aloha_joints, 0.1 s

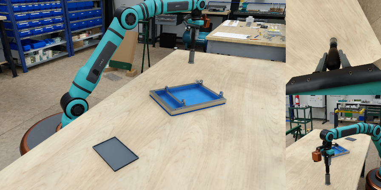R joints -50 32 56 0 92 -5, 642 695 192, -1 -1 -100, -82 57 0, 35. Base. Camera 826 -944 518, -30 85 -44, 94 33 0
[-0.874, 0.563, 0.974, 0.002, 1.611, -0.094, 0.32, 0.000, 0.000, 0.000]

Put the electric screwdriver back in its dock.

[-0.873, 0.561, 0.982, 0.005, 1.606, -0.095, 0.00, 0.000, 0.000, 0.000]
